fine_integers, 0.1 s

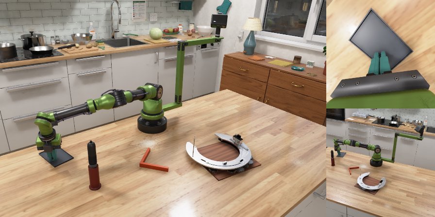R 6 -559 18, -19 9 -98, 44 90 0, 6. Camera 1101 -796 747, -71 56 -42, 61 79 3
575,-55865,1768,-6675,-28605,-693,610

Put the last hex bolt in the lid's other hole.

544,-55728,2018,-6677,-28614,-712,0
